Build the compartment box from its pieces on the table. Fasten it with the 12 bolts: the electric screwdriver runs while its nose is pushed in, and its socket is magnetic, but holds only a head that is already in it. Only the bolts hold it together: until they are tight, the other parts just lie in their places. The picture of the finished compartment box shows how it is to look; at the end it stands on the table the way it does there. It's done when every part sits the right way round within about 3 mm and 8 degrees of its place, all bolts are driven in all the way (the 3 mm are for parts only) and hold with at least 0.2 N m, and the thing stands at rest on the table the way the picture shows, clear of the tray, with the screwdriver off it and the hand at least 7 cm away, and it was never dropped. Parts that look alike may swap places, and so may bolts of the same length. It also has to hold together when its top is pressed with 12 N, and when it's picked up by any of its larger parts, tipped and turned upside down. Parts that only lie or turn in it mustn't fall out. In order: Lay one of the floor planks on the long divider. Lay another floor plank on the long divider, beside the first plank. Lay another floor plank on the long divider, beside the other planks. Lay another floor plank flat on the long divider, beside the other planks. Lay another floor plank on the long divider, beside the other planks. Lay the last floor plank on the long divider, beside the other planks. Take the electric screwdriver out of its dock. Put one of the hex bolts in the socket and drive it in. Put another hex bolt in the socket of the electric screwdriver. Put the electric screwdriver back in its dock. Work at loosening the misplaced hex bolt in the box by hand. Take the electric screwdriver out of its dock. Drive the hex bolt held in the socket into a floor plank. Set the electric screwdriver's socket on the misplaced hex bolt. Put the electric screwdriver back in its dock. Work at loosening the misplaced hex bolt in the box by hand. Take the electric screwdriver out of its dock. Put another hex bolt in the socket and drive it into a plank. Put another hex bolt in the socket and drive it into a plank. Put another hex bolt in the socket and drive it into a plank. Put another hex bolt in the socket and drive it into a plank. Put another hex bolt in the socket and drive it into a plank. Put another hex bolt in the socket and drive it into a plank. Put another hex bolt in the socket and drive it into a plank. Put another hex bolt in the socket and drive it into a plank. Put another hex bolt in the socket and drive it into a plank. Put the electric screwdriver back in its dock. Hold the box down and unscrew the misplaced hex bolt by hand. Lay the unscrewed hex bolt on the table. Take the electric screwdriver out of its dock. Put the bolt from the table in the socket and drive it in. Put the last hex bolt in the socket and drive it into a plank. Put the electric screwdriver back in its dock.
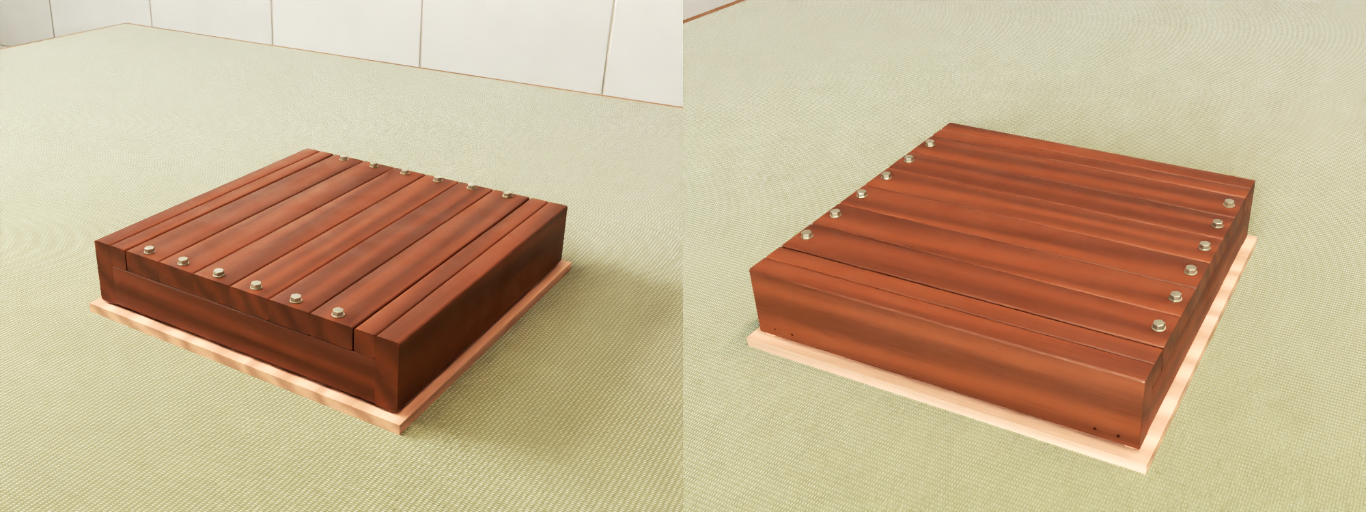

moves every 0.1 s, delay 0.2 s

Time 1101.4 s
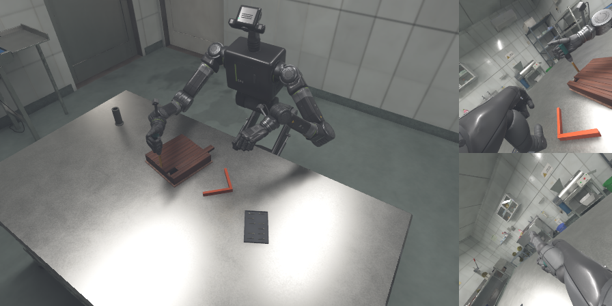C544 R434713482572501431431497428000t566595580i522547574m505546574r488545573l471545573e434740604 L511721482464591478579542545021t517478606i517428608m506456574r490460566l479461559e607733527

hold
R499507501
hold
R500508501
hold
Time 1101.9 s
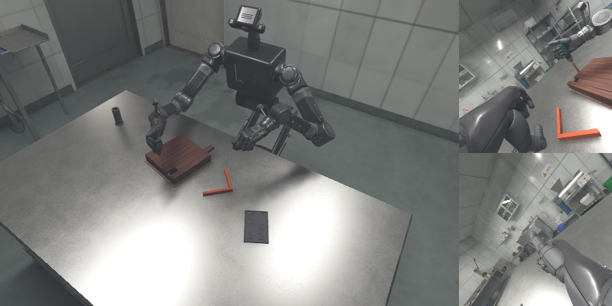C544 R434713482572501431431496428000t566595580i522547574m505546574r488545573l471545574e434740604 L511721482464591478579542545021t517478606i517428608m506456574r490460566l479461559e607733527

hold
R499507502m500500497
hold
R499507502
hold
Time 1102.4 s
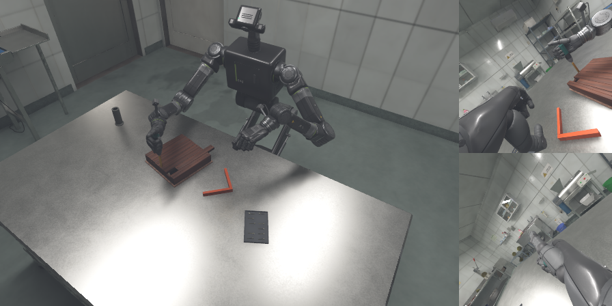C544 R434713482572501431431496428000t566595580i522547574m505546574r488545573l471545574e434740604 L511721482464591478579542545021t517478606i517428608m506456574r490460566l479461559e607733527

hold
R499507501
hold
R500508501
hold
